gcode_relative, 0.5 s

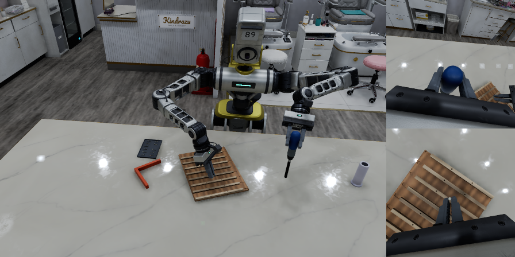R 555 -113 59, 21 34 -92, 94 -33 9, 6. L 584 186 283, 83 -17 -53, -21 -98 0, 34. Base. Camera 1492 -57 940, -82 -12 -57, -15 99 0

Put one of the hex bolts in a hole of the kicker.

T1 G91 G1 X39.5 Y57.0 Z-8.5 A13.3 B0.3 C-2.0 S0.0
T2 G91 G1 X0.0 Y0.0 Z0.0 A0.0 B0.0 C0.0 S0.3
